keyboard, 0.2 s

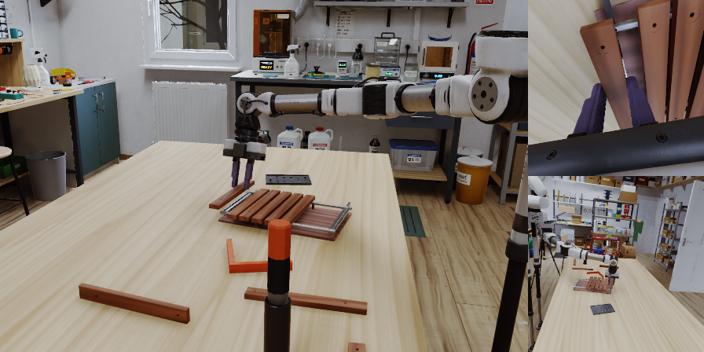R -59 429 1322, -11 96 -24, 92 1 -38, 25. Base. Camera 494, 0 29 96, 100 -1 0

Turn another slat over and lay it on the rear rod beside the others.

> d1 f1 x25
